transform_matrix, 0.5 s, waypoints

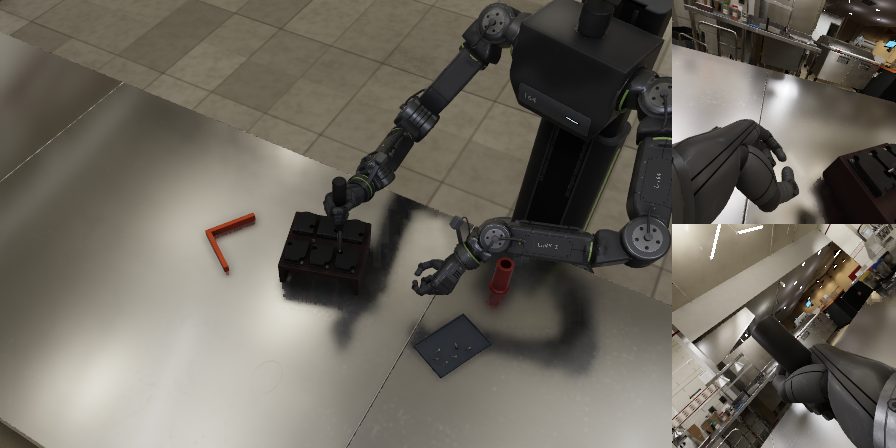R 716 -118 264, 64 76 8, 75 -65 13, 0, tips 30 55 86, 16 30 60, 4 28 60, -7 25 56, -18 25 53. L 625 17 105, 27 -76 -59, -86 -46 20, 2, tips 15 -28 90, 15 -51 92, 6 -36 62, -8 -34 55, -18 -33 50. Base. Camera 1361 515 1326, -45 -46 -76, -71 71 0
right matrix: -0.150 0.753 0.641 0.716 0.027 -0.645 0.764 -0.118 0.988 0.132 0.076 0.264; gripper: 0.000; thumb: 0.030 0.055 0.086; index: 0.016 0.030 0.060; middle: 0.004 0.028 0.060; ring: -0.007 0.025 0.056; little: -0.018 0.025 0.053
left matrix: 0.426 -0.864 0.269 0.625 -0.458 -0.463 -0.759 0.017 0.780 0.200 -0.593 0.105; gripper: 0.002; thumb: 0.015 -0.028 0.090; index: 0.015 -0.051 0.092; middle: 0.006 -0.036 0.062; ring: -0.008 -0.034 0.055; little: -0.018 -0.033 0.050
base: 0.000 0.000 0.000

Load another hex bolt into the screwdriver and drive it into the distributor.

right matrix: -0.148 0.753 0.641 0.714 0.031 -0.644 0.764 -0.119 0.989 0.133 0.072 0.254; thumb: 0.029 0.059 0.083; index: 0.018 0.037 0.045; middle: 0.004 0.037 0.049; ring: -0.009 0.037 0.043; little: -0.019 0.035 0.037
left matrix: 0.426 -0.864 0.270 0.625 -0.458 -0.463 -0.759 0.017 0.780 0.200 -0.593 0.106; middle: 0.005 -0.036 0.062
